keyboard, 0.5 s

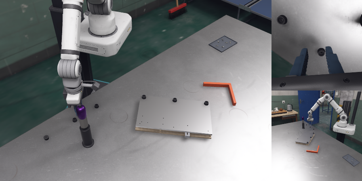R -233 828 718, 0 100 1, 0 1 -100, 33. Base. Camera 1651, 0 71 71, 100 0 0

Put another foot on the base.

> a21 f28 s6 e2
